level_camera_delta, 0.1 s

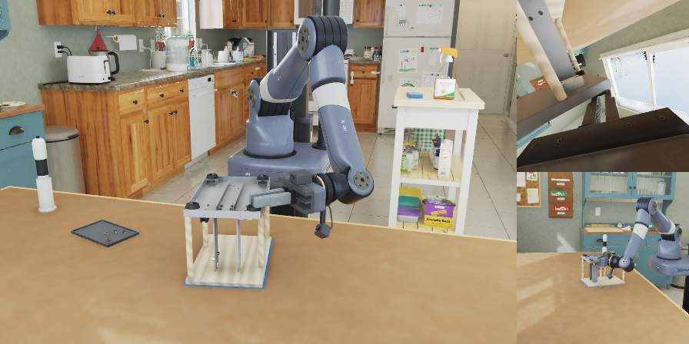R -3 307 865, -90 -1 -43, 43 0 -90, 11. Base. Camera 484, 0 28 96, 100 0 0

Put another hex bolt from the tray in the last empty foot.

R500500500500500500510 B500500500
